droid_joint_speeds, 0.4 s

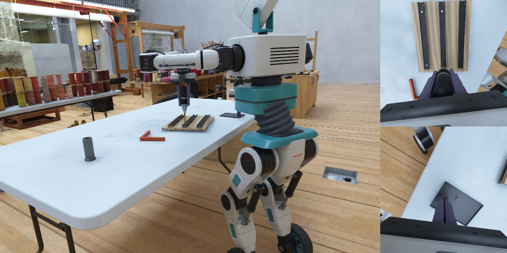R joints 66 38 -78 94 -109 88 -87, 475 -184 15, 0 0 -100, 63 78 0, 2. L joints 89 60 -85 118 -88 94 23, 396 259 154, 0 0 -100, -58 -82 0, 37. Torso joints 327. Base. Camera -877 878 409, 86 -44 -26, -47 -88 -5

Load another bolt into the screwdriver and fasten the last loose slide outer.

[0.00, 0.00, 0.00, 0.00, 0.00, 0.00, 0.00, 1.00, 0.00, 0.00, 0.00, 0.00, -0.01, 0.00, 0.00, 0.92, 0.000, 0.000, 0.000, 0.000]
